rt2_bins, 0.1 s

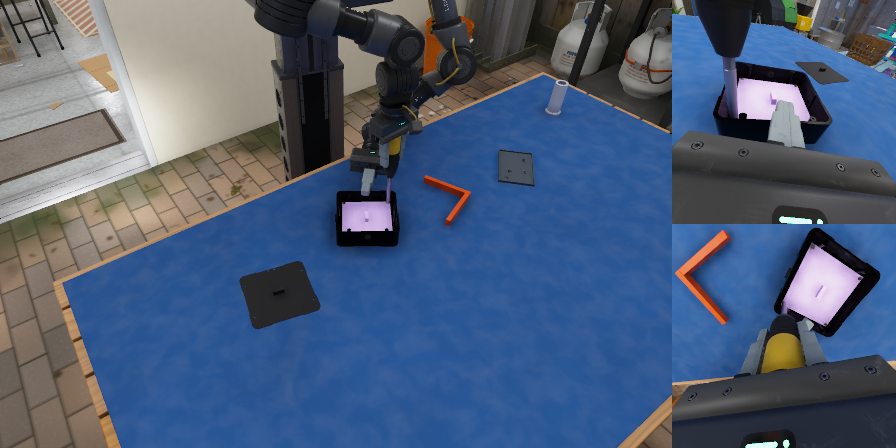R 472 30 168, 0 0 -100, 34 -94 0, 36. L 441 -21 59, 83 -52 -21, -53 -85 1, 0. Base. Camera 1324 -397 873, -68 23 -70, 33 94 -2

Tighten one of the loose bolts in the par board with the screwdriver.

0 128 128 128 128 128 128 255 128 128 128 128 128 128 255 128 128 128
